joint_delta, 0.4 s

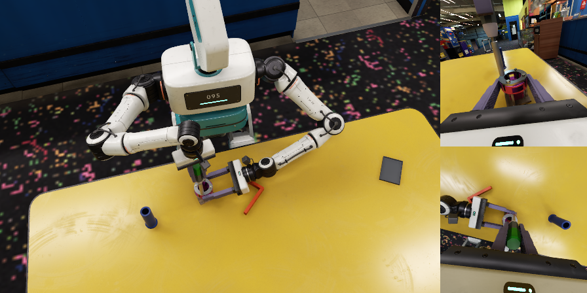R joints 103 30 -77 105 -73 105 -114, 396 -97 213, 1 1 -100, 22 -98 -1, 28. L joints 51 43 -84 112 127 -16 106, 368 -88 55, 6 -97 -22, -100 -6 0, 72. Torso joints 250. Base. Camera 1045 -69 1379, -54 5 -84, 16 99 -5

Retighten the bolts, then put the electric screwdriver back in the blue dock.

R455494535506470525509490 L491498503494500498492494 T505 B500500500
